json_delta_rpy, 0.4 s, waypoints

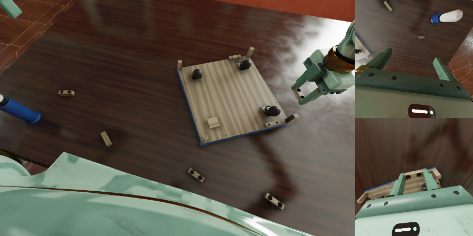R 557 -265 828, -1 0 -100, -93 -38 0, 46. L 374 438 1066, 0 0 -100, 0 100 0, 110. Base. Camera 184 18 1221, 42 13 -90, 29 -96 0

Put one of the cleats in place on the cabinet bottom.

{"right": {"position": {"x": 66.2, "y": 63.1, "z": 4.2}, "rotation": {"roll": 0.2, "pitch": -0.3, "yaw": 4.6}, "grip": 0.32}, "left": {"position": {"x": -0.1, "y": 0.1, "z": -0.2}, "rotation": {"roll": -0.1, "pitch": 0.0, "yaw": 0.0}}, "base": {"forward": 0.0, "left": 0.2, "turn_left": 0.0}}
